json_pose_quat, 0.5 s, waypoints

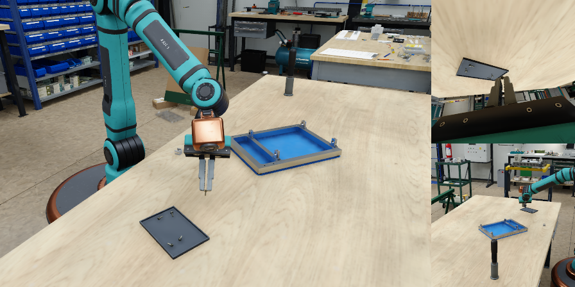R 575 -407 79, 18 -63 -75, 96 28 -1, 6. Base. Camera 812 -1023 518, -29 85 -44, 94 33 0
{"arm": {"position": [0.575, -0.407, 0.079], "rotation": [0.278, 0.559, 0.751, -0.215], "gripper": 0.006}, "base": [0.000, 0.000, 0.000]}

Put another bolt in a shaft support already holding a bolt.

{"arm": {"position": [0.591, -0.203, 0.101], "rotation": [0.065, 0.479, 0.874, -0.038], "gripper": 0.000}}
